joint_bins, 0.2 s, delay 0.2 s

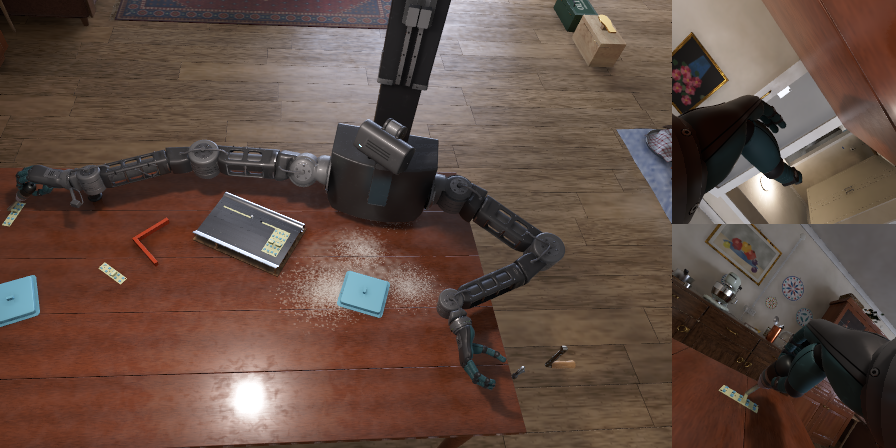R joints 39 91 -46 31 16 -25 82, 249 -1103 132, 5 -72 -69, 7 -69 72, 27, tips 17 27 124, 21 69 125, 5 69 124, -12 66 122. L joints 80 67 -93 125 -10 -86 8, 577 390 114, 42 91 0, -91 42 0, 75, tips 15 -2 125, 21 -92 126, 4 -92 125, -12 -92 122. Torso joints 175. Base. Camera 1141 -77 1419, -60 -2 -80, -15 99 8

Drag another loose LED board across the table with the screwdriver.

166 117 148 115 121 120 77 34 128 128 128 128 128 128 128 128 128 128 128 128 128 128 128 128 128 128 128 199 128 128 128 128 128 128 128 128 128 128 128 128 128 128 128 128
